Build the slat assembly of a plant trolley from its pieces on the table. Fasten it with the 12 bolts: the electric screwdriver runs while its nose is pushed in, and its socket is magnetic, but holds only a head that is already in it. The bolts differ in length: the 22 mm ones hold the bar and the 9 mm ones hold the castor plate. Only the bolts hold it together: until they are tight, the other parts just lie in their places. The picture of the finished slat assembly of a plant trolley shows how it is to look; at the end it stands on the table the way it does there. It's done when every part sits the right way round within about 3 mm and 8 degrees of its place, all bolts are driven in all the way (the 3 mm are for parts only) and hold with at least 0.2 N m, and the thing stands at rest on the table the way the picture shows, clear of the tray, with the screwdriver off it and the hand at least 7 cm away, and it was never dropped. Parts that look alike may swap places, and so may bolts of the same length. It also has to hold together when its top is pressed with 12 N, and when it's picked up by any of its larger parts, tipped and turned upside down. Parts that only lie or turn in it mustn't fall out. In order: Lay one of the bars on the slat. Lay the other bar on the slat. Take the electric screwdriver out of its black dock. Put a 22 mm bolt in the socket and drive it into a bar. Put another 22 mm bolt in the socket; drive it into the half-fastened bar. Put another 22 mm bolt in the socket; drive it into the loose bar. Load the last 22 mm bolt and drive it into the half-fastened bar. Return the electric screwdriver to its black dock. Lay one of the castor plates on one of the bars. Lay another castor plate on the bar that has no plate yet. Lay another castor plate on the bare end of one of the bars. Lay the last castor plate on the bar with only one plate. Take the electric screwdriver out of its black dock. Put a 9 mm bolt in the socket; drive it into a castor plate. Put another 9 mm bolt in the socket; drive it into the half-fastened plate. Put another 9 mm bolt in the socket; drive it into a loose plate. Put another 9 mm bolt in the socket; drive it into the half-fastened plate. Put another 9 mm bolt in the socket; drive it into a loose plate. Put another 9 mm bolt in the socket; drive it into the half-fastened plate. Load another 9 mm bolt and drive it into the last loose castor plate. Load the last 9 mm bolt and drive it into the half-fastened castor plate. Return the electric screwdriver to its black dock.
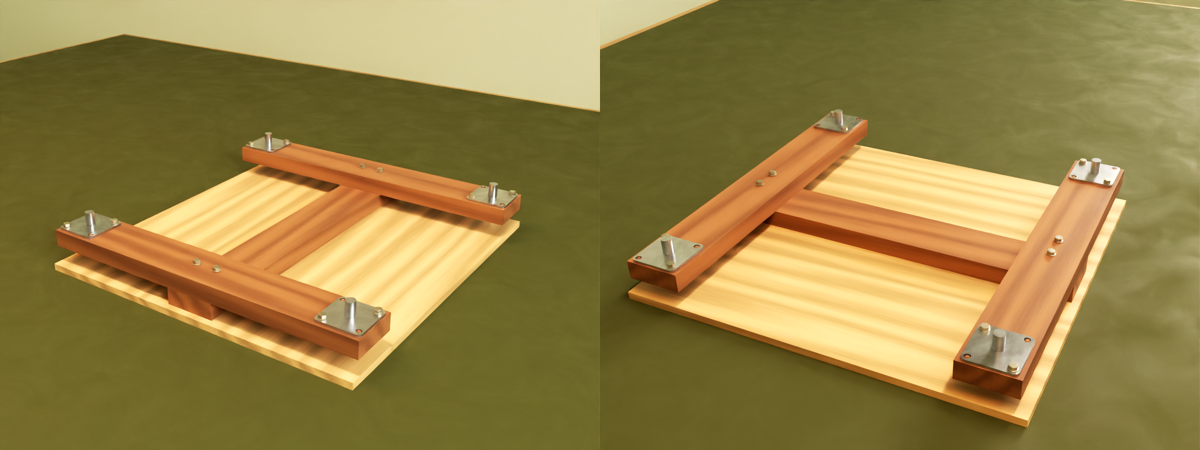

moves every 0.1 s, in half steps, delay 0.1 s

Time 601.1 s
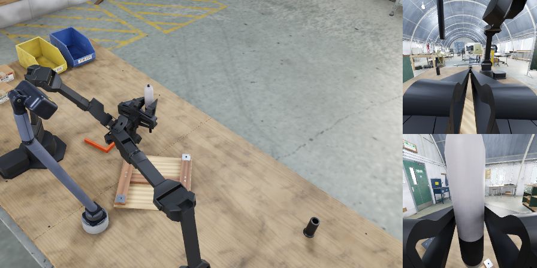C543 R475723526548497588588506453032 L462775521573487433433502426002

R492458486505500509500 L528472495
R510448482510500507500 L523464481
R516448482 L517450481497500491500
L510446487
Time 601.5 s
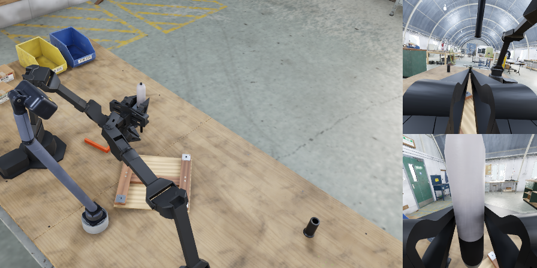C543 R470724526547501588588507453032 L466775524581486443442492419002

L504450493
hold
hold
hold
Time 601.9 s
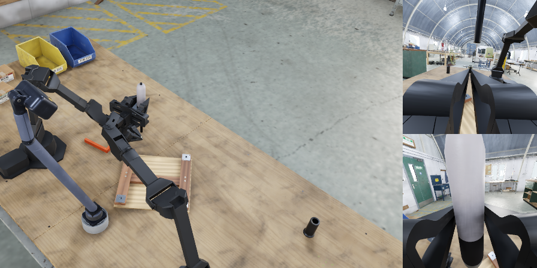C543 R470724526547501588588507453032 L467773522581485444442492419002

hold
L499462496
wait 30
R514454486 L497462494
R513458490508502506500 L496456493499502490500
L496446490
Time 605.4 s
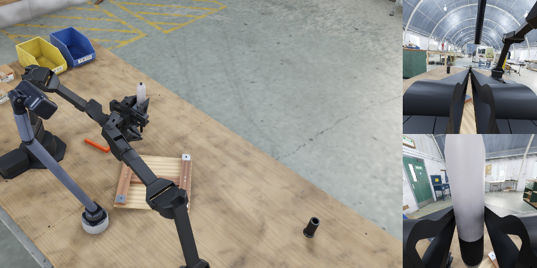C543 R470723526547501588588507453032 L467772522581485444442492419002

R513460490508502503500 L495436489499504487500
R511464492 L495430489
R511464492507500502500 L495432489
L495436491
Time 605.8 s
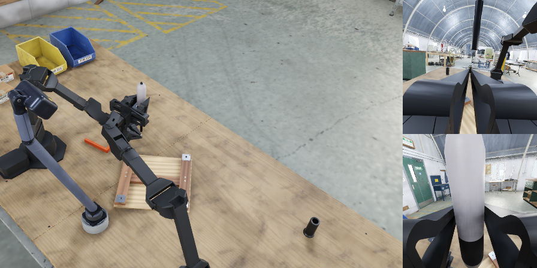C543 R470723526548501588588508452032 L467769522581484443441492419002

R511466495 L495442491499502490500
R511468495 L496446493
R510472493 L496450496497502489500
L496454496
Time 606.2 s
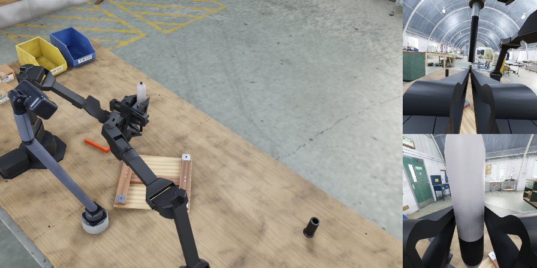C543 R470723526547501588588508453032 L467765521580484443441493420002

R511472495506502503500
L499466496499502490500
L501474496499502493500
L503476494
L504476496499500493500
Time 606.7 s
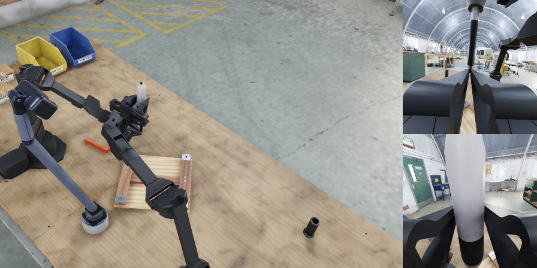C543 R470723526548501588588508452032 L467764521580483442441493420002

L506474494
R511468492507500502500 L506474494
L507474493500500492500
hold
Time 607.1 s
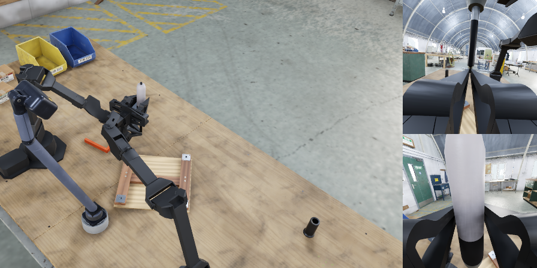C543 R470723527548502588588508452032 L467764521580483443441493420002

L506474494
L504474493
L503474492
hold
hold
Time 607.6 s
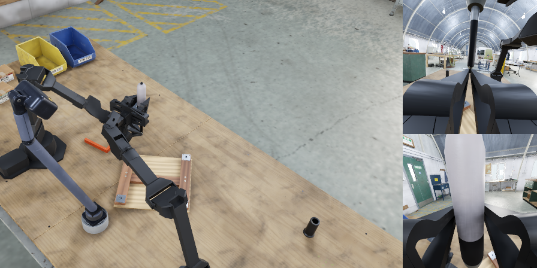C543 R470723527548502588587508452032 L468764521581483443441493419002

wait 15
R509468492 L499466496500502494500
R510468493506502503500 L496454501504500496500
L494450503508500503500
L493448504515500507500
R509470495 L493450504521502513500
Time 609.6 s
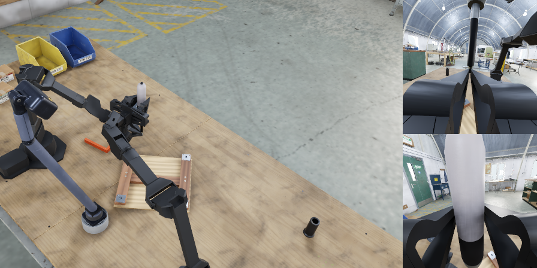C543 R470723527548502588587507452032 L468764521581489442442492419002

R509472495506500503500 L493452504524502516500
R510470493 L493452504525500515500
R514468492507500504500 L494452506525500512500
R516466493507496504500 L499456504521504507500
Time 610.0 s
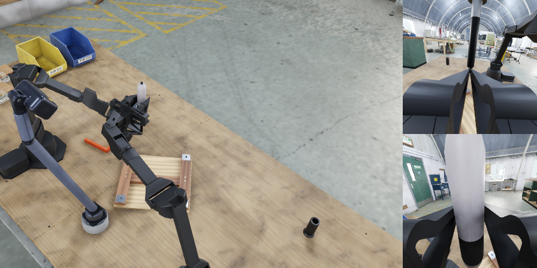C543 R470723527548502588587508452032 L467764521581506441441492419002

R516466493507490504500 L501462504515510505500
R514464492508484506500 L503462503510516499500
R513464490507480507500 L503462500506520494500
R513464490507478507500 L504466499503524492500
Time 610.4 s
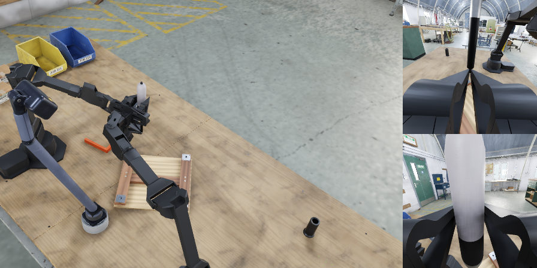C543 R470724528543502590590507457032 L467764522576520438438495422002

R511466492506476506500 L504466499500524492500
R510464490507476504500 L503466500499524490500
R509462489508474506500 L503466500497524491500
R509462489508476506500 L503466500497526491500
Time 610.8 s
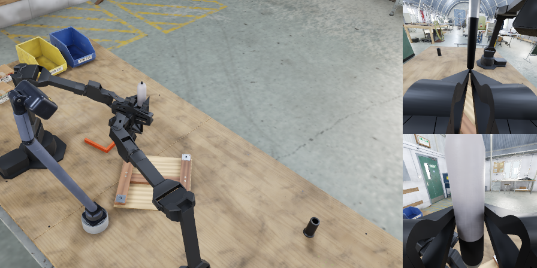C543 R469724528531502595595507469032 L467764522567521429428496431001

R509464489508476506500 L504466501499526493500
R509464489507476504500 L503466500500526492500
R507464487507474504500 L503466500500524492500
R507464487507474504500 L503466500497524491500
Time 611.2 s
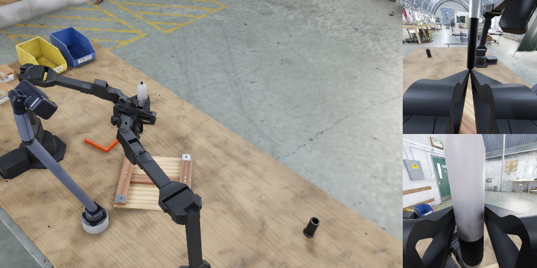C543 R468724528519502598598508481032 L467764522558521421420496440001

R507464487507476504500 L503466500497524491500
R509466489507476504500 L503468500497524491500
R509466489507478504500 L501468501499524493500
R510464487507480504500 L501468501499520493500
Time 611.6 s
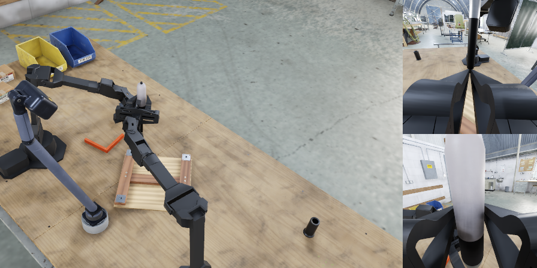C543 R467723528504501600600508496032 L467764521545520413412497453002

R512464486507486504500 L501468501499516493500
R513464488506490503500
L503470500
hold
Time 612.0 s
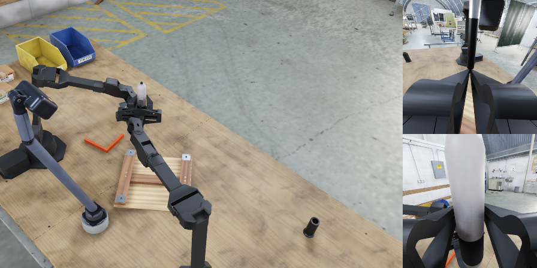C543 R467723528496501600600508504032 L467764521538521410408497461001

hold
hold
hold
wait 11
L501468501497500491514
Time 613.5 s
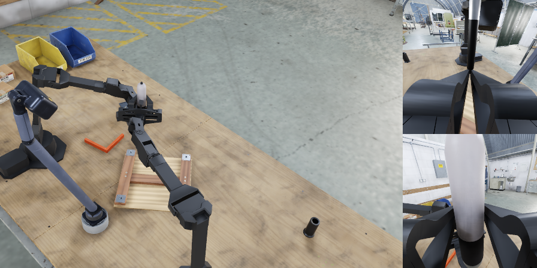C543 R466724529495502600600508505032 L467764521537521410408497461001

L501468501497500491506
L501472501
R512460489 L501474501
R507464493 L501478501499498493500
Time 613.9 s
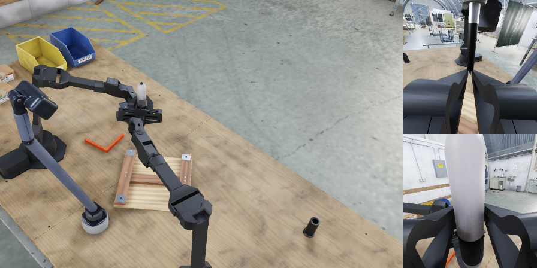C543 R466724529495502600600508505032 L467764521537520409408497461005

R507460493 L501484501499498496500
R507456493 L499492501
R509452492 L499498501
R509450492510500504500 L500502503500498497500
L501504504
L503506503
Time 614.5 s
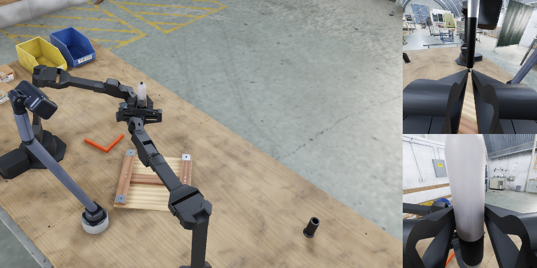C543 R467724529495503600600508505032 L467765521538520410408497461004

L503506503499500499500
L500502503
L500498503
hold
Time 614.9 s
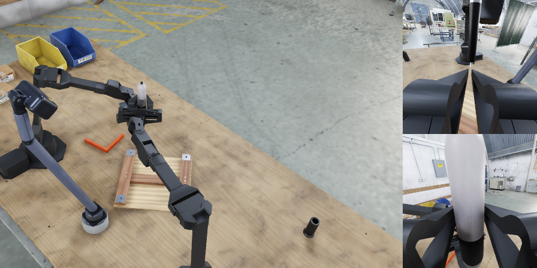C543 R467724529495502600600508505032 L467767521538521410408497461004

hold
hold
hold
hold
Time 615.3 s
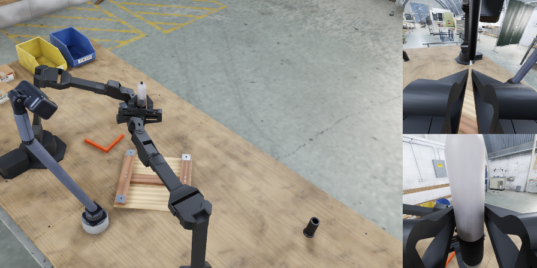C543 R467724529495502600600508505032 L467768521537521410408497461004

hold
hold
hold
hold
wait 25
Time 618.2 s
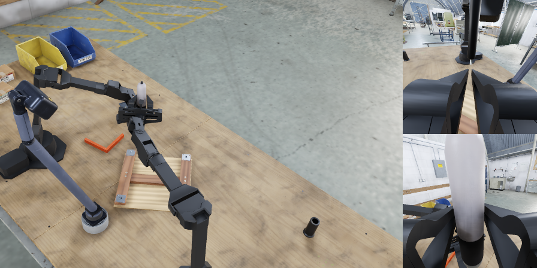C543 R467724529495502600600508505032 L467768522537521410408497461004

hold
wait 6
L499482504499498496509
R509456492508500503500 L494474508500500494500
L490470515500500492500
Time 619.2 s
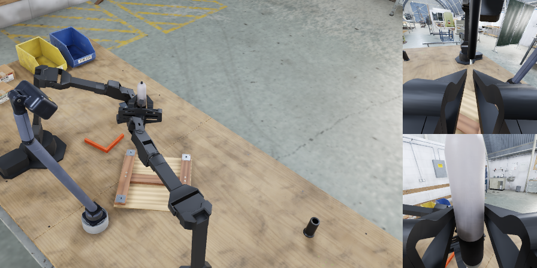C543 R467723529495502600600508505032 L467768522537521410408497461013

R510456490 L485468525
L481466538
L474464553503498492500
R514454489 L470472567507500487506
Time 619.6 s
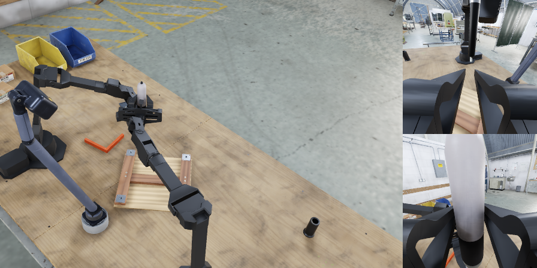C543 R467724529495502600600508505032 L465767525537521410408497461013

R520452489508502503500 L476490579516502482500
R529456486508504503500 L481512585529506472500
R541464485508508503500 L488532586545512460500
R555480483507510504500 L497552586560520447500
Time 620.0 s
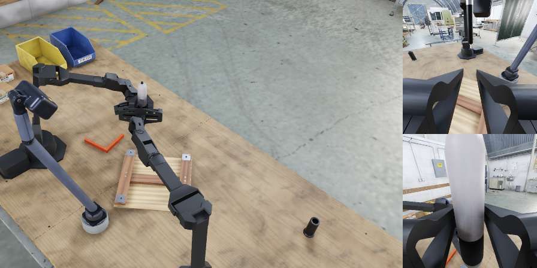C543 R468725529496503600600507504032 L461770539537528412407513465019

R571494476507514504500 L503572589573528438500
R587508469507518502500 L503582592582536435500
R598518464508522500500 L502580598585544435500
R604526458510522499500 L498576605585552438500
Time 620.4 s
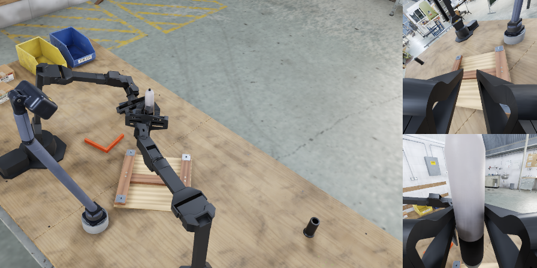C543 R477733527504505600600508495032 L461785552535552422415553498019

R606530454510520499500 L495576613583558442500
R606532448511518497500 L489576621583564448500
R603532445511516497500 L486574627582568452500
R597532440511514497500 L481566630580574456500
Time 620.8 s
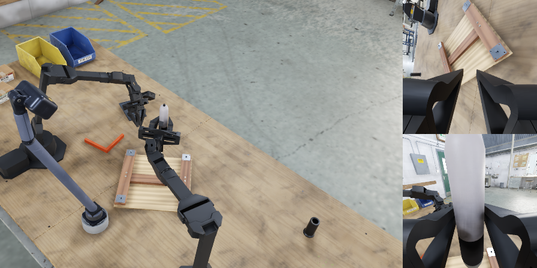C543 R492746521515505599599507485032 L459799570528574439444564552019

R592532434513512496500 L476556634577580462500
R585534429514510497500 L473548637576584469500
R578536428 L469542638571588476500
R569540428513504499500 L465538639568592481500
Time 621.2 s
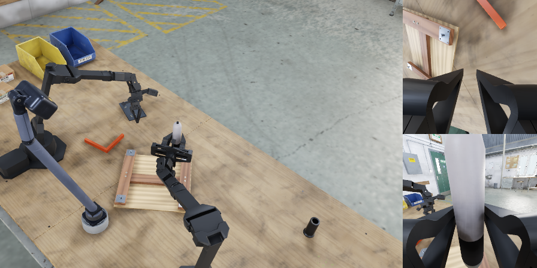C543 R505758512520503598598507480032 L453810590519590462491541591019

R561542430513502499500 L462532639565594487500
R546546436 L462528639561594494500
R528552445509498497500 L464524632555588500500
R511550456 L467524615545578504500
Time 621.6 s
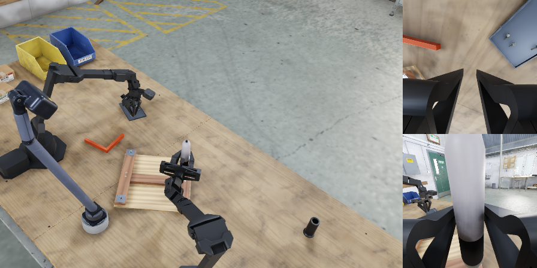C543 R513770502521502598598507479032 L446818610508599485543510590019

R501540469507496499500 L474530591535562505500
R490530481 L482532565524544505500
R486522488 L492532541516524502500
R485512493 L498526521508512500500
